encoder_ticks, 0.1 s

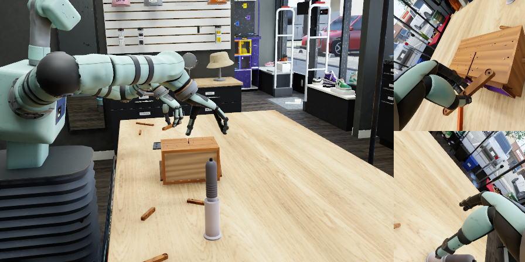R joints 98 92 -82 111 -120 68 -151, 546 -331 260, 0 0 -100, 100 0 0, 81, tips 13 -10 103, 18 89 104, 3 89 105. L joints 63 49 -41 118 85 -96 65, 497 84 181, 0 0 -100, -81 58 0, 10, tips 12 -24 105, 21 -46 105, 5 -47 105. Torso joints 203. Base. Camera 354 -1327 543, 16 95 -27, 98 -17 -3
3163,3099,1113,3306,684,2821,325,81,13,-10,103,18,89,104,3,89,105,2769,2600,1580,3394,3011,952,2782,10,12,-24,105,21,-46,105,5,-47,105,203,0,0,2048

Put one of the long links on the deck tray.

3162,3101,1114,3308,685,2817,328,81,13,-10,103,18,89,104,3,89,105,2797,2524,1542,3352,2988,966,2743,0,13,-32,103,19,-42,104,5,-44,104,203,0,0,2048
